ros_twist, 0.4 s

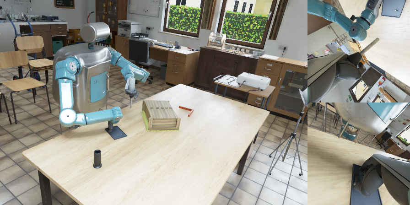R 307 -129 -1, -9 -6 -99, -55 84 0, 0, tips 17 38 106, 19 56 108, 6 44 74. L 495 -106 304, 94 -20 -27, 27 92 28, 0, tips 36 -63 103, 19 -34 72, 5 -35 70. Base. Camera 1003 -1303 841, -30 87 -40, 93 36 10

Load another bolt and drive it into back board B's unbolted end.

right_twist: {linear: {x: -0.002, y: -0.001, z: -0.004}, angular: {x: 0.00, y: 0.00, z: 0.00}}
right_gripper: {position: 0.000}
right_thumb: {thumb_x: 0.000, thumb_y: 0.004, thumb_z: 0.000}
right_index: {index_x: -0.001, index_y: -0.007, index_z: 0.000}
right_middle: {middle_x: 0.000, middle_y: 0.000, middle_z: 0.000}
left_twist: {linear: {x: 0.000, y: 0.000, z: 0.000}, angular: {x: 0.00, y: 0.00, z: 0.00}}
left_gripper: {position: 0.000}
left_thumb: {thumb_x: 0.000, thumb_y: 0.000, thumb_z: 0.000}
left_index: {index_x: 0.000, index_y: 0.000, index_z: 0.000}
left_middle: {middle_x: 0.000, middle_y: 0.000, middle_z: 0.000}
cmd_vel: {linear: {x: 0.000, y: 0.000}, angular: {z: 0.000}}
